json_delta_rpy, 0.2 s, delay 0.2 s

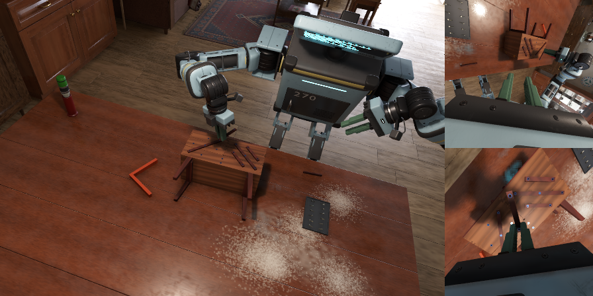R 476 -310 225, 0 21 -98, 51 84 18, 9. L 433 85 377, 0 -70 -71, 0 -71 70, 24. Base. Camera 1270 -135 1019, -67 -14 -73, -30 95 9

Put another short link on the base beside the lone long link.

{"right": {"position": {"x": -0.7, "y": -37.4, "z": -11.0}, "rotation": {"roll": -4.2, "pitch": -0.1, "yaw": -3.9}, "grip": 0.00}}
